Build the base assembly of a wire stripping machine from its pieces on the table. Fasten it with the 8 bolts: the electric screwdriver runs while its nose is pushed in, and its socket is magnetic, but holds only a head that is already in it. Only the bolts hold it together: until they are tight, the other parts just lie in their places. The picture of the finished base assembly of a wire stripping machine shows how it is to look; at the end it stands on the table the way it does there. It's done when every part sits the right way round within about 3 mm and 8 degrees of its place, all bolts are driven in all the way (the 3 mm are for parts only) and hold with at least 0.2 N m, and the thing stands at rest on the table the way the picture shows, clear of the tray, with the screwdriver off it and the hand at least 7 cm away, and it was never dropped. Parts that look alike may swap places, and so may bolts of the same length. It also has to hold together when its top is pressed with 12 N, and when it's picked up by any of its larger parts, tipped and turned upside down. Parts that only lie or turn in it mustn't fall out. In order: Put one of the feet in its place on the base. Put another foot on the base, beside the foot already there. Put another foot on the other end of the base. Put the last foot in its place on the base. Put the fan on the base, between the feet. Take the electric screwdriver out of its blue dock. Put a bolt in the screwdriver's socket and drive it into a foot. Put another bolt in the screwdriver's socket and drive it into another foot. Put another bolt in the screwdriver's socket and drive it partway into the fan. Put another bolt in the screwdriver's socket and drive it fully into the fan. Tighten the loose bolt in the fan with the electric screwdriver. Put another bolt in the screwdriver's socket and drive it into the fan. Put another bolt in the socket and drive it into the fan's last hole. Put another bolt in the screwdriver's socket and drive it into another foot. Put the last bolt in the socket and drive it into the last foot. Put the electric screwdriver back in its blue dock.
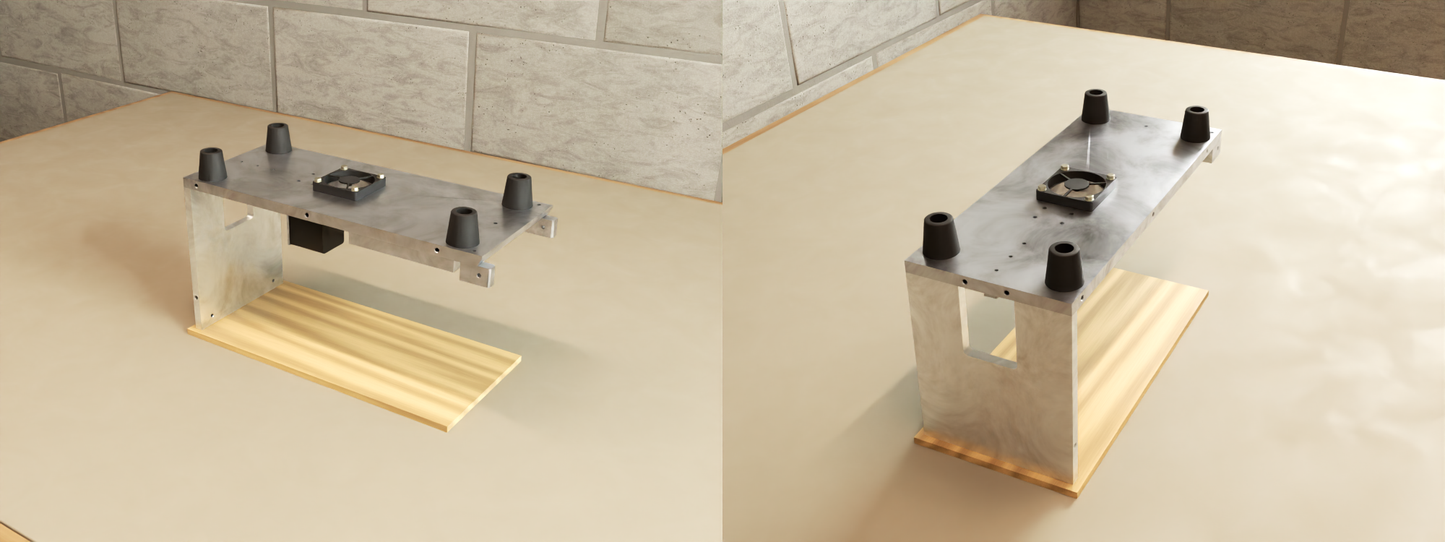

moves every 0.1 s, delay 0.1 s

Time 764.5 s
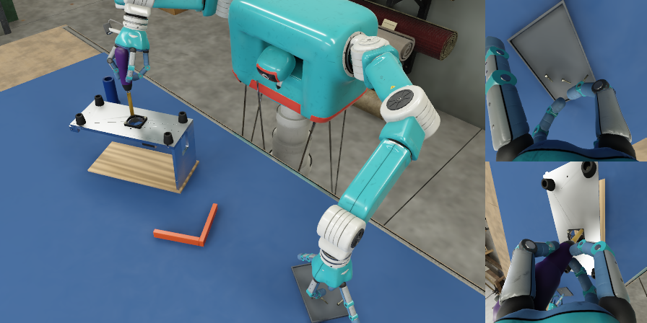C542 R426655507479591463593530520023t500478621i516500617m500514618r480500620e416632591 L547715386500600501586499550008t500511611i596500609m500489611r404500609e587635440

Ri479489487m497487493r531490477
Ri479489487m497487493r531490477
Ri479489487m497487493r531490477
Ri479489487m497487493r531490477
Ri479489487m497487493r531490477
Ri479489487m497487493r531490477
Ri479489487m497487493r531490477
Ri479489487m497487493r531490477
Ri479489487m497487493r531490477
Ri479489487m497487493r531490477
Ri480489487m497487493r531490477
Ri480489487m497487493r531490477
Ri480489487m497487493r531490477
Ri480489487m497487493r531490477
Ri480489488m497488494r531490477
Ri480489488m497488494r531490477
Ri480489488m497488494r531490477
Ri480489488m497488494r531490477
Ri480489488m497488494r531490477
Rt500526484i480489488m497488494r531490477
Ri480489488m497488494r531490477
Rt500525484i480489488m497488494r531490477
Ri480489488m497488494r531490477
Ri480489488m497488494r531490477
Rt500526484i480489488m497488494r531490477
Ri480489488m497488494r531490477
Ri480489488m497488494r531490477
Rt500525484i480489488m497488494r531490477
Ri480489488m497488494r531490477
Ri480489488m497488494r531490477
Ri480489488m497488494r531490477
Ri480489488m497488494r531490477
Ri480489488m497488494r531490477
Ri480489488m497488494r531490477
Ri480489488m497488494r531490477
Ri480489488m497488494r531490477
Ri480489488m497488494r531490477
Rt500526483i480489488m497488494r531490477
Ri480489488m497488494r531490477
Ri480489488m497488494r531490477
Rt500525484i480489488m497488494r531490477
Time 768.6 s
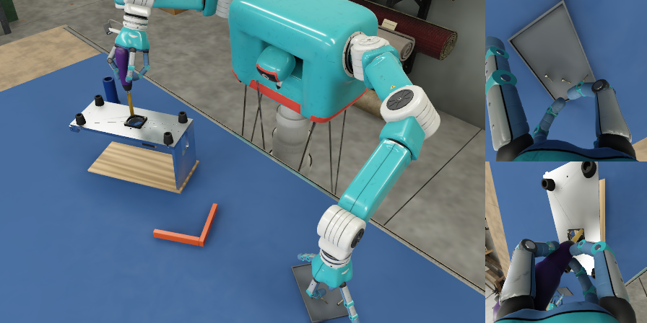C542 R426655507479591463593530520023t500478621i516500618m500514618r480500620e416632591 L547715386500600501586500550008t500511611i596500609m500489611r404500609e587635440

Ri480489488m497488494r531490477
Ri480489488m497488494r531490477
Rt500526483i480489488m497488494r531490477
Ri480489488m497488494r531490477
Ri480489488m497488494r531490477
Rt500525484i480489488m497488494r531490477
Ri480489488m497488494r531490477
Rt500526483i480489488m497489494r531490477
Ri480489488m497489494r531490477
Ri480489488m497489495r531490477
Ri480489488m497489495r531490477
Ri480489488m497489495r531490477
Rt500525484i480489488m497489495r531490477
Ri480489488m497489495r531490477
Rt500526483i480489488m497489494r531490477
Ri480489488m497489494r531490477
Ri480489488m497489494r531490477
Ri480489488m497489495r531490477
Ri480489488m497489495r531490477
Ri480489488m497489495r531490477
Ri480489488m497489495r531490477 L500499500
R500503500i480489488m497489495r531490477 L500501500
R500501500i480489488m497489495r531490477 L500505500
R500498500i480489488m497489495r531490477 L501508500
R501493500i480489488m497489495r531490477 L502510500
R503488499i480489487m497489494r531490476 L502512500
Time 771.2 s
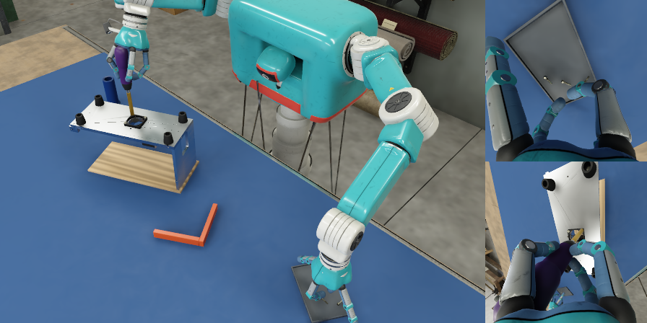C542 R426653507479591464593529520023t500478621i516500618m500514618r480500620e416631590 L547718386500600501587499550008t500511611i596500609m500489611r404500609e587637439

R509483497500499500500i480489487m497489494r531490477 L501512501
R522480494500497500500i479489487m497488494r531490477 L502510501
R531485490500495500500i480489488m497488494r531490477 L502508501
R537489486500492500500i480489488m497488494r531490477 L501506500
R541491485501490500500i480489488m497488494r531490477 L501504500
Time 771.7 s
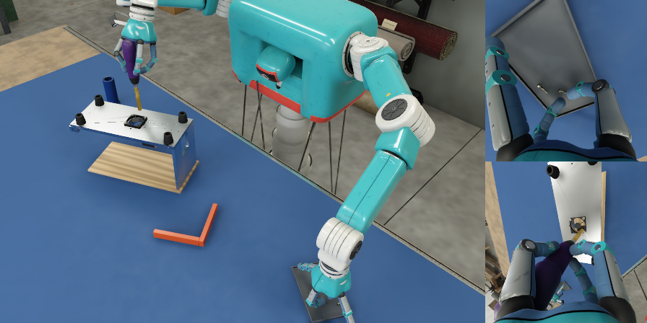C542 R436647503482591463592529526023t500478621i516500618m500514618r480500620e421626582 L548725386500600501586499550008t500511611i596500609m500489611r404500609e586641439

R543491485501489500500t500526482i480489487m497488494r531490477 L501502500
R543491486500488500500i480489487m497488494r531490477 L501501501
R542491487500488500500i480489488m497488494r531490477
R543491488500489500500t500526483i480489487m497488494r531490477
R544492486500489500500i480489487m497488494r531490477
